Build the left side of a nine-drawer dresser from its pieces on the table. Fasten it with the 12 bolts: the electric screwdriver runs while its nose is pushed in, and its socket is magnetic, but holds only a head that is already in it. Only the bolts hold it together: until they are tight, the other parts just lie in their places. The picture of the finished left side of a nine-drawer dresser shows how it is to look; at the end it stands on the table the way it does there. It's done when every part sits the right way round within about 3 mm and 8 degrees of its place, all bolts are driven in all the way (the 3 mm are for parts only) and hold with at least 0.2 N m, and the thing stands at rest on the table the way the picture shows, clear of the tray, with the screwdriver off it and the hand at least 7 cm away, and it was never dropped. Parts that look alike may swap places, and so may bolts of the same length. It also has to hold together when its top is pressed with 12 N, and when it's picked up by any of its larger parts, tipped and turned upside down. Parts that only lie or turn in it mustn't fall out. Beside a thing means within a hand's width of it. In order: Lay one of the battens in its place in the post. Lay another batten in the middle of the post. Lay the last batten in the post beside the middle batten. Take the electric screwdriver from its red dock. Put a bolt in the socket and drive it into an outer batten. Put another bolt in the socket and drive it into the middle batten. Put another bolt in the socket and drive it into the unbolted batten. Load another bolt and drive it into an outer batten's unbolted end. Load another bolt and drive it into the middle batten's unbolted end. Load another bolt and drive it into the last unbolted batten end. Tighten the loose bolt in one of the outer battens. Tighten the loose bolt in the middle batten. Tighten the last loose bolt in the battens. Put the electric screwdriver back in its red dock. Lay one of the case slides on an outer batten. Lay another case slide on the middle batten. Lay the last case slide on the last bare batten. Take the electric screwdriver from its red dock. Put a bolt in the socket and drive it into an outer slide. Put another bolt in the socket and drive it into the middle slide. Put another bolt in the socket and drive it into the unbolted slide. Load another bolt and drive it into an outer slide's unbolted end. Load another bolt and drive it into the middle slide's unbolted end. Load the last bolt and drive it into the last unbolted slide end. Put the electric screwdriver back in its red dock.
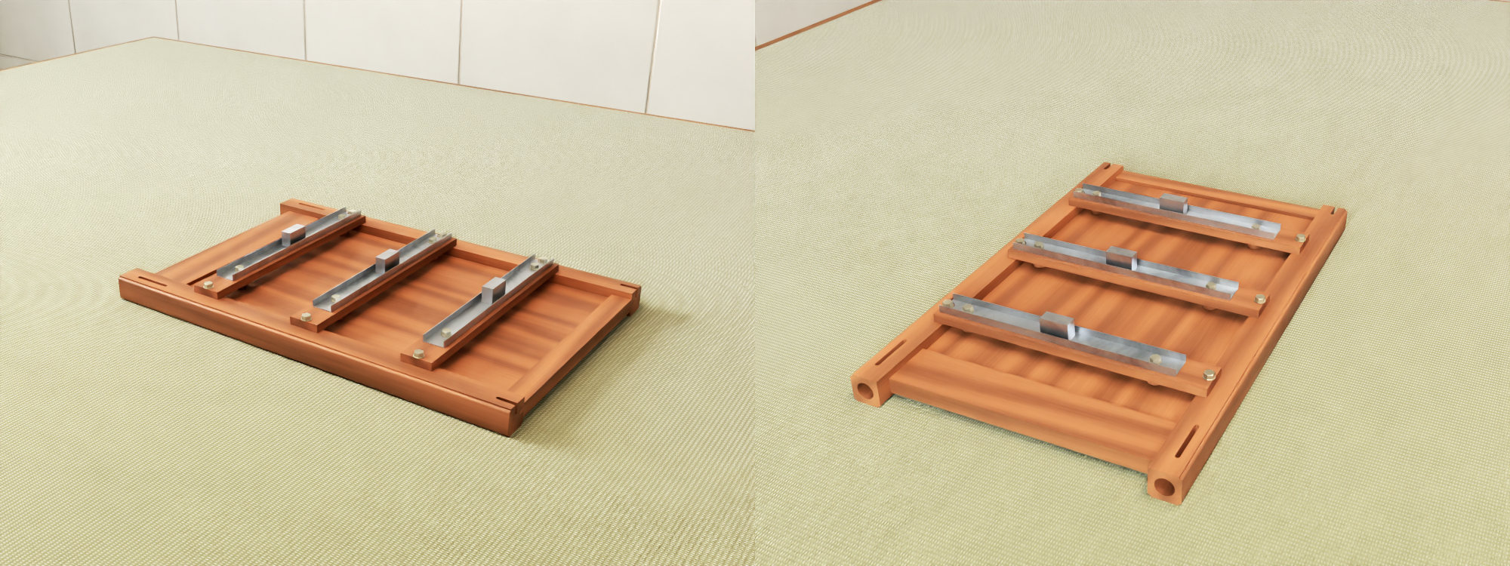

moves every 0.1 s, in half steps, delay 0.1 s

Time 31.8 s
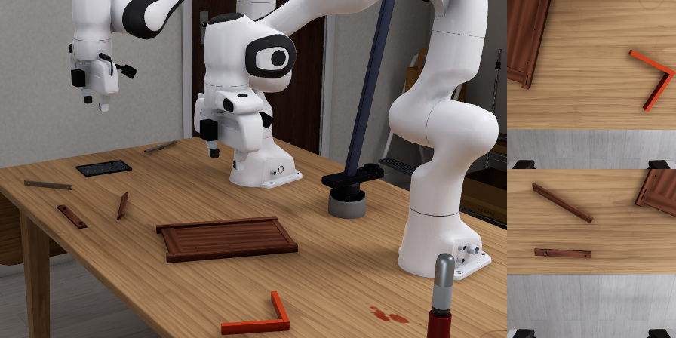C518 R409619729500600500556500417080e492533809 L490625641500600501556500417080e597531677

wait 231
R501504502500498500500
R501508504500496500460
R502518509500490500460
R504526516500484500460
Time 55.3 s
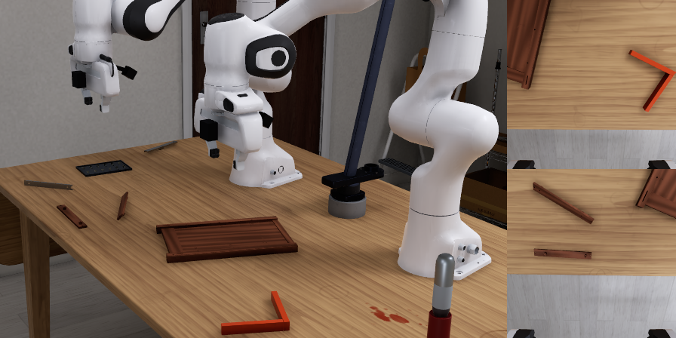C518 R409621730500600500559500419072e492533809 L490625641500600501556500417080e597531677

R506538523500478500462
R508548529500472500500
R511556534500468500500
R509556538500468500500
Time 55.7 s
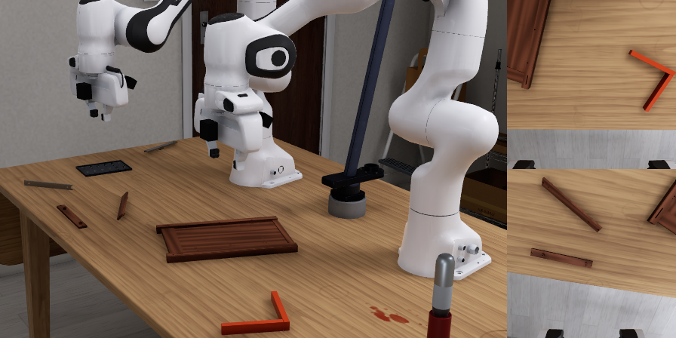C518 R410630736500600500574500433034e492533810 L490625641500600501556500417080e597531677

R508556538500468500500
R508560536500468500500
R510562536499466502500
R508560538499466502500
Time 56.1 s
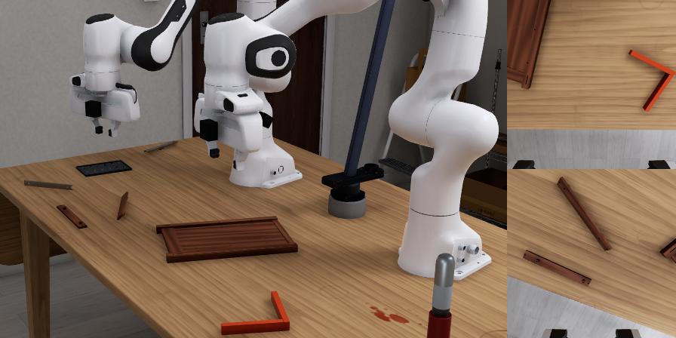C518 R412643744500600500589500454034e491533811 L490625641500600501556500417080e597531677

R508558538500468500500
R508558538500468500500
R508558536500468500500
R508556536500466500500
